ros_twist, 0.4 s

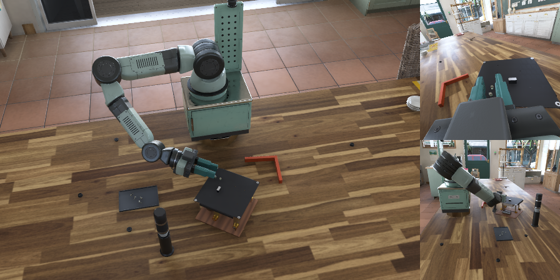R 352 -78 151, 45 88 -18, 89 -45 0, 23. Camera 1272 -223 1213, -71 11 -70, 18 98 -3

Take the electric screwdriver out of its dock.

twist: {linear: {x: 0.113, y: -0.115, z: 0.094}, angular: {x: -0.80, y: 0.33, z: 0.32}}
gripper: {position: 0.057}
